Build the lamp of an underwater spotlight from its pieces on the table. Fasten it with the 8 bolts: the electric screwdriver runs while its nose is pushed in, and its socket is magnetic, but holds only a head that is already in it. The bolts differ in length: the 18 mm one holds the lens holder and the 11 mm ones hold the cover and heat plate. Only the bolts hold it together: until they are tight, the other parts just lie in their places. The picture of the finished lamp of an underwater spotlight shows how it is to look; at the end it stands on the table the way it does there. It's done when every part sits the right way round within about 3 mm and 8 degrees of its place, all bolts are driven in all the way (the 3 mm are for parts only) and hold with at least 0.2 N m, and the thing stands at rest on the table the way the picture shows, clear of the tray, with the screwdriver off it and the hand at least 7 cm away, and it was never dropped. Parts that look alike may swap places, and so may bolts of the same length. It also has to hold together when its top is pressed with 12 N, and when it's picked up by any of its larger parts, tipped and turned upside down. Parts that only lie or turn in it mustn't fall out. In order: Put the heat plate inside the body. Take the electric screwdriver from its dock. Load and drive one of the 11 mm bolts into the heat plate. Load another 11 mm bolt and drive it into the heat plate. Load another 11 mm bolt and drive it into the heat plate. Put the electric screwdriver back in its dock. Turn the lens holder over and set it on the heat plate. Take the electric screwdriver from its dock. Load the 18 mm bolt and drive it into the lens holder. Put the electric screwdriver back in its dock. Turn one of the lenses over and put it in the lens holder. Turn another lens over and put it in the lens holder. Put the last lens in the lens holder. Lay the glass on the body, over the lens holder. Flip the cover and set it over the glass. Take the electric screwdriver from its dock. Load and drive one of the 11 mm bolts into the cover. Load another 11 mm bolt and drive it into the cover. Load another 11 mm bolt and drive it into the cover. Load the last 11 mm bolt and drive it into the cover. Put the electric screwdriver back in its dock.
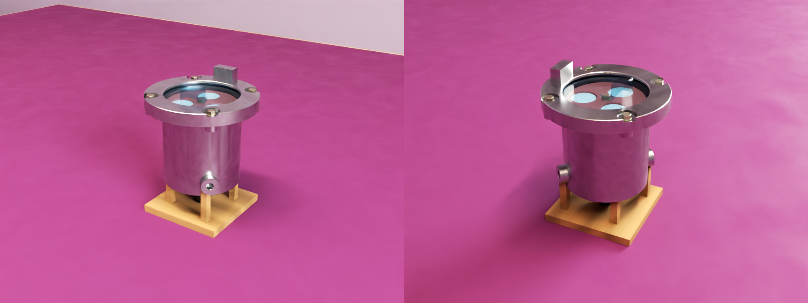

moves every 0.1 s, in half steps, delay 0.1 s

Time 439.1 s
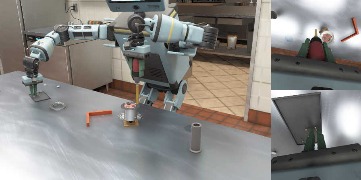C520 R336655660485597517425500434009e378568714 L499591541499600500420499561036e572555555

R500510500514494510500e501514484
R500510498
R500512502
hold
R500502500
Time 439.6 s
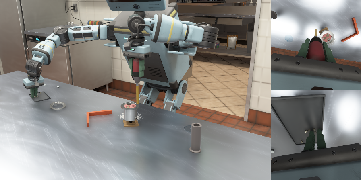C520 R336658660478595524427501431009e378571710 L499592541500600501420499561036e572555555

hold
hold
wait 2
R500500500500500500491
hold
hold
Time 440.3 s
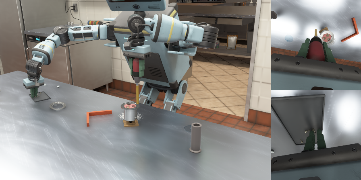C520 R336658660478595524427501431003e378571710 L499591541499600501420499561036e572555555

hold
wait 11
R502498502
R509498503
R511498502
R509500503
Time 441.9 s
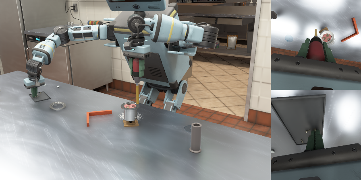C520 R337657661478595524427501431002e378571710 L499591541499600501420499561036e572555555

R504502501500500500514
R500502500500500500508
R500502500
hold
hold
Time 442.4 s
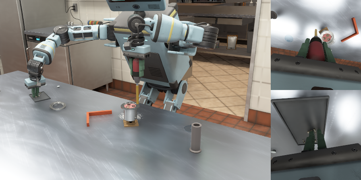C520 R338658661478595524427500431010e378571711 L499591541499600501420499561036e572555555

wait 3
R500498502
R500492500500500498500
R500486500495500497500
R498488498485494484500
R498496498475490472500
R496500501471490470500
